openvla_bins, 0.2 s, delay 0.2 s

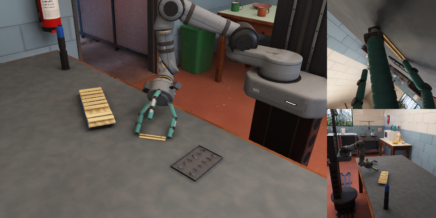R -40 71 1041, -20 80 -57, 8 59 80, 120. Base. Camera 612, 1 -87 -49

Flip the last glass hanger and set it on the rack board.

128 128 128 128 128 128 216 128 128 128
